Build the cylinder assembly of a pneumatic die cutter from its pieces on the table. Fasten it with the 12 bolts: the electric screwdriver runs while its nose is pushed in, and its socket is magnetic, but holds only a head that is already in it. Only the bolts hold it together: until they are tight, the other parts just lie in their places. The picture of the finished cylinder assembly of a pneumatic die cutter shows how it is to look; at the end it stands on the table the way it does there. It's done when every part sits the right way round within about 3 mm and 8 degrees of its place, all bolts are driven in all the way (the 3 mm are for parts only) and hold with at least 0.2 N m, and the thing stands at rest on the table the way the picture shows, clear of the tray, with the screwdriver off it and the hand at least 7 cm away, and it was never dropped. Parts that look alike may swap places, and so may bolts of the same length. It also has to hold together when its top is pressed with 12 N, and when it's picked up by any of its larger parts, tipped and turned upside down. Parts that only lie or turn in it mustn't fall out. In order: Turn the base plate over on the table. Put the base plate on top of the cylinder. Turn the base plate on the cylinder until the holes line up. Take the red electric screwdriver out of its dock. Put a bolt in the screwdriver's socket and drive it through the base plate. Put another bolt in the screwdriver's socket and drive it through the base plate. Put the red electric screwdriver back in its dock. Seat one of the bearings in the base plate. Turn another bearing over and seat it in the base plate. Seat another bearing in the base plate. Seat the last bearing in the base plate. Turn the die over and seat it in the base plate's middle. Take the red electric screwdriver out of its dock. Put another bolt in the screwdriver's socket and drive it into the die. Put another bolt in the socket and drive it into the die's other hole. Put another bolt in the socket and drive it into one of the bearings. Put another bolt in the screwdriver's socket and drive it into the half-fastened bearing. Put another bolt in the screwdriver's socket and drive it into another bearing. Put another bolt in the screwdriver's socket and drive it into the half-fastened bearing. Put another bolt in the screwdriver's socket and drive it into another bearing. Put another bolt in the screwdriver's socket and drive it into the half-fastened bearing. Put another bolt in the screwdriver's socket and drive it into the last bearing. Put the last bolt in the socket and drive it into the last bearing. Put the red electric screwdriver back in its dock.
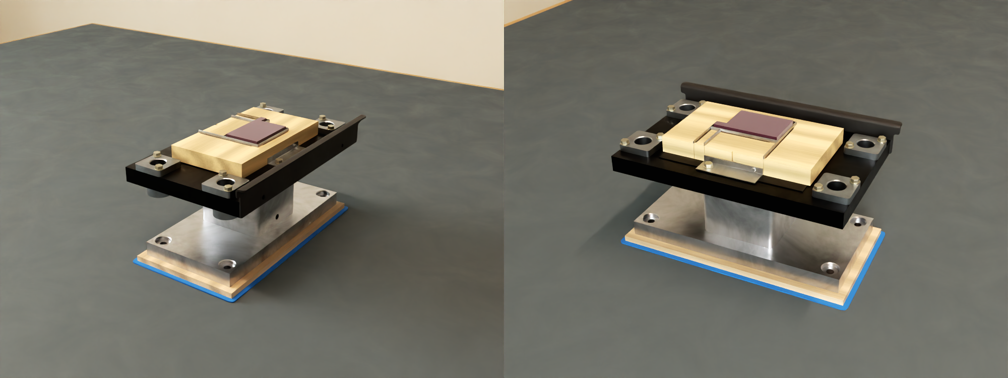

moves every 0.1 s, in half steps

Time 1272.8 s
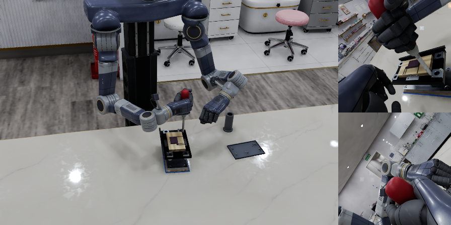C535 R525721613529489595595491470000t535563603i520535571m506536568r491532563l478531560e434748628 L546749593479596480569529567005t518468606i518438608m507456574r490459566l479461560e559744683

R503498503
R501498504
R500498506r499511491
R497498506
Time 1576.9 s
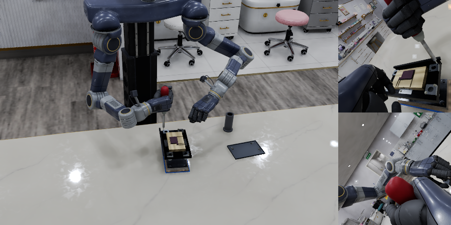C535 R504719616529490595595492470000t535563603i520536571m506536568r491532563l478531560e421748636 L534749594479596480569529567006t518468607i518438608m506457574r490460566l479461559e595716690

hold
hold
hold
Rm499509488
hold
hold
hold
Rm500509488
hold
hold
hold
hold
hold
Rm501509488
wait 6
Ri501510484
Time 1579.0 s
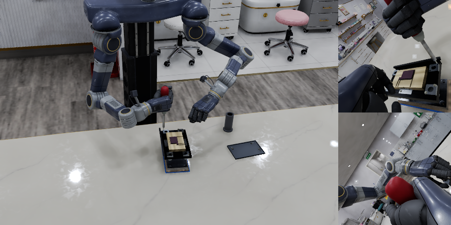C535 R504719616529490595595492470000t535563603i520536571m506536568r491532563l478531560e421748636 L534749594479596480569529567006t518468607i518438608m506457574r490460566l479461559e595716690

Rm500509488
hold
hold
Ri503510484
Rr499511491
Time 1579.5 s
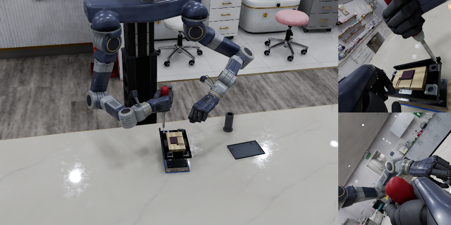C535 R504719616529490595595492470000t535563603i519536571m506536568r491532563l478531560e421748636 L534749594479596480569529567006t518468607i518438608m506457574r490460566l479461559e595716690

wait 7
Rm499509488
hold
hold
hold
Rr499512492
Rm500509488
hold
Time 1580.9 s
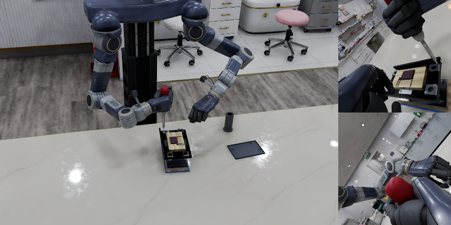C535 R504719616529490595595492470000t535563603i520536571m505536568r491532563l478531560e421748636 L534749594479596480569529567006t518468607i518438608m506457574r490460566l479461559e595716690

hold
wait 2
Rm501509488
hold
hold
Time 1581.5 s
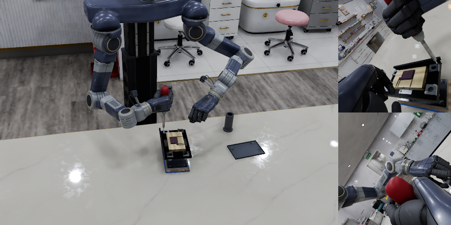C535 R504719616529490595595492470000t535563603i520536571m506536568r491532563l478531560e421748636 L534749594479596480569529567006t518468607i518438608m506457574r490460566l479461559e595716690

hold
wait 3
R499500501
R500502500m500509488
R500504500
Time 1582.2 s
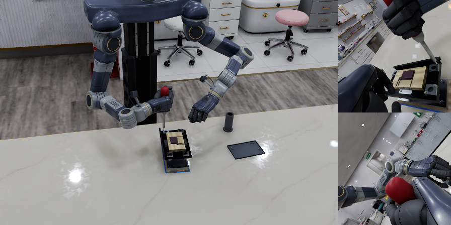C535 R504720616529489595595492471000t535563603i520536571m506536568r491532563l478531560e421748636 L534749594479596480569529567006t518468607i518438608m506457574r490460566l479461559e595716690

hold
R499502504
R499502504r498511491
R500500503
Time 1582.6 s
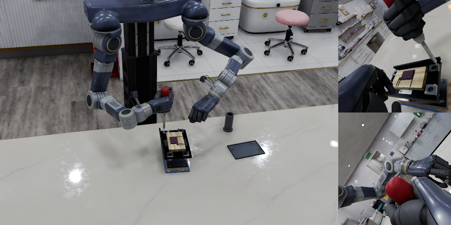C535 R504720616529490595595492471000t535563603i520536571m506536568r491532563l478531560e421748636 L534749594479596480569529567006t518468607i518438608m506457574r490460566l479461559e595716690

R501500504
hold
R499500504
R496500504m499509488
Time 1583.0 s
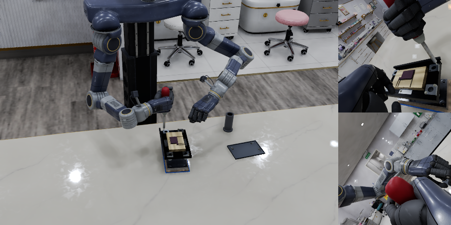C535 R504721616529490595595492470000t535563603i520536571m506536568r490532563l478531560e421748636 L534749594479596480569529567006t518468607i518438608m506457574r490460566l479461559e595716690

R494500503
R494500500
R496500499r499512492
R497500497
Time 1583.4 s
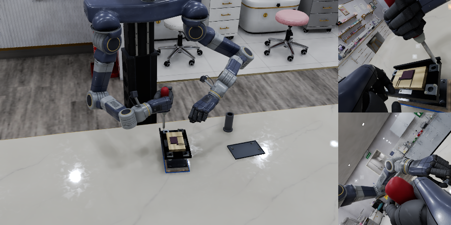C535 R504720616528490595595492471000t535563603i520536571m505536568r491532563l478531560e421748637 L534749594479596480569529567006t518468607i518438608m506457574r490460566l479461559e595716690

R500500497m500509488
R501498499
R501496501
R500496506
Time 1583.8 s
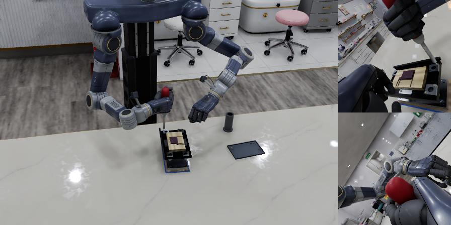C535 R504721616529489595595493470000t535563603i520536571m505536568r491532563l478531560e421748636 L534749594479596480569529567006t518468607i518438608m506457574r490460566l479461559e595716690

R499498507
R499498507m501509488
R497498506
R496498504
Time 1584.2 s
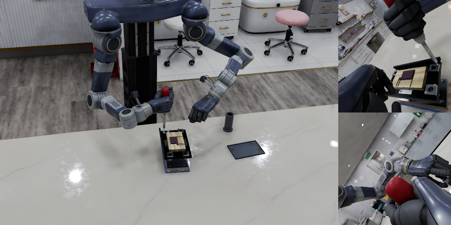C535 R504720616529490595595492470000t535563603i520536571m506536568r491532563l478531560e421748637 L534749594479596480569529567006t518468607i518438608m506457574r490460566l479461559e595716690

R494498503
R496498501
R497500500
R500502500
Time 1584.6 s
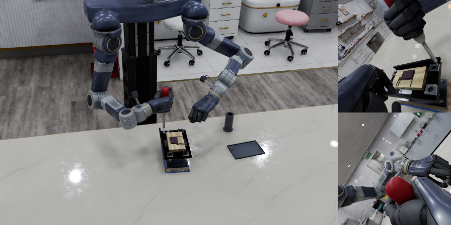C535 R504720616529490595595492471000t535563603i520536571m506536568r491532563l478531560e421748637 L534749594479596480569529567006t518468607i518438608m506457574r490460566l479461559e595716690

R499502501
Rr499511491
hold
Rm500509488
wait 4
R499500501r499512492
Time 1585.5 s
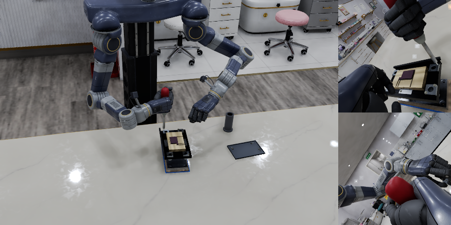C535 R504721616529489595595492470000t535563603i520536571m506536568r491532563l478531560e421748637 L534749594479596480569529567006t518468607i518438608m506457574r490460566l479461559e595716690

hold
hold
hold
Rm499509488
hold
hold
Rl501509489
hold
Rm500509488
hold
hold
hold
hold
Rm501509488l500509489
hold
hold
hold
hold
hold
hold
hold
hold
Rm500509488
hold
hold
Rr499511491
hold
hold
hold
hold
hold
Rm499509488
hold
hold
hold
hold
hold
Rm500509488
Rr499512492
hold
Rm501509488
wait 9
Rm500509487
hold
hold
hold
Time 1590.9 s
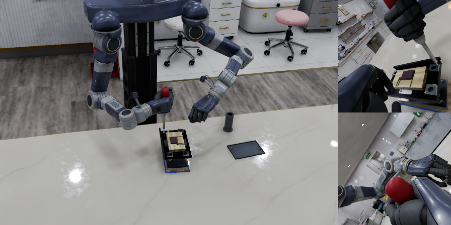C535 R504721616529489595595492470000t535563603i520536571m505536568r490532563l478531560e421748637 L534749594479596480569529567006t518468607i518438608m506457574r490460566l479461559e595716690

hold
hold
Rm499509488
Rr498511491
hold
Rm500509488
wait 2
R497500503
R497502503
R497502503
Rr499512492
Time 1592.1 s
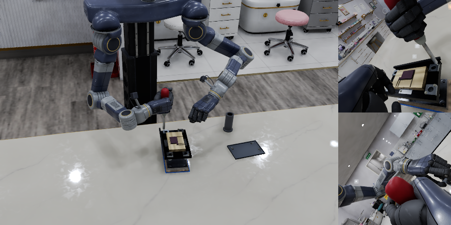C535 R504722616529489595595492470000t535563603i520535571m505536568r490532563l478531560e422748637 L534749594479596480569529567006t518468607i518438608m506457574r490460566l479461559e595716690

R499500501
R500502503
Rm501509488
R497500506
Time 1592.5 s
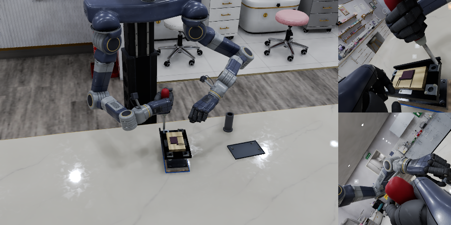C535 R504722616529489595595493470000t535563603i520536571m506536568r491532563l478531560e422748637 L534749594479596480569529567006t518468607i518438608m506457574r490460566l479461559e595716690

hold
R494498503
hold
hold
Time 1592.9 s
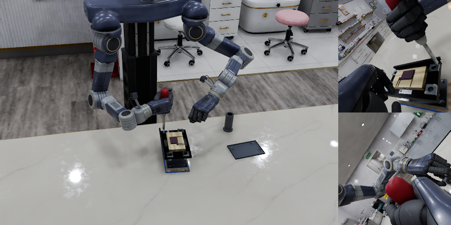C535 R504722616529490595595492471000t535563603i520536571m506536568r491532563l478531560e422749638 L534749594479596480569529567006t518468607i518438608m506457574r490460566l479461559e595716690

Rr499511492
R499498501
hold
hold
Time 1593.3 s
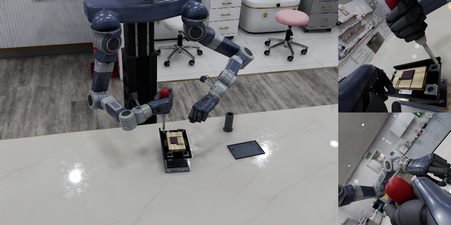C535 R504722616529490595595492471000t535563603i520536571m506536568r491532563l478531560e422748638 L534749594479596480569529567006t518468607i518438608m506457574r490460566l479461559e595716690

R497500503m500509489
hold
R497500503
hold
R497500503
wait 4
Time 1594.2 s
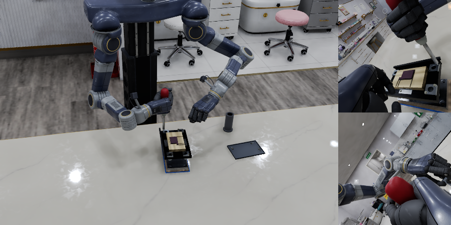C535 R504722616528490595595492471000t535563603i520536571m505536568r491532563l478531560e422749638 L534749594479596480569529567006t518468607i518438608m506457574r490460566l479461559e595716690

Rm499509488r500511491
hold
hold
hold
hold
Rm500509488
Rr499512492
hold
hold
Rr498511492
hold
hold
Rm501509488
hold
hold
hold
hold
Rm500509488
hold
hold
Rr499511491
hold
hold
hold
hold
hold
hold
hold
hold
Rr499512492
Rm499509488
hold
hold
hold
Rm500509488
hold
hold
hold
hold
hold
hold
Rm501509488
hold
hold
hold
hold
Rm500509488
hold
hold
hold
Rr499511491
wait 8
Rm499509488
hold
hold
